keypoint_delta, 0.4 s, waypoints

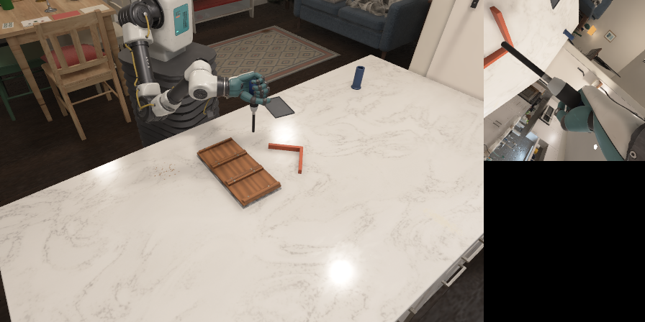R 85 553 904, 83 5 -55, 55 9 83, 0, tips 35 62 104, 19 36 70, 5 35 70, -9 31 64, -23 36 55. Base. Camera 832, -1 67 74, 100 1 0

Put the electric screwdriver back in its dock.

R500499501500502500500502500t499502499i501509484m499509488r498511491l502508497 B515595500
